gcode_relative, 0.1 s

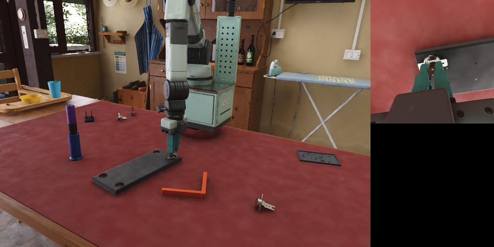R 344 70 819, 0 -5 -100, 99 -14 0, 12. Camera 1125 572 1240, -82 -47 -33, -51 86 2

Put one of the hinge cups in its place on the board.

G91 G1 X-0.2 Y-1.0 Z-1.4 A0.8 B-0.2 C-0.1 S0.0
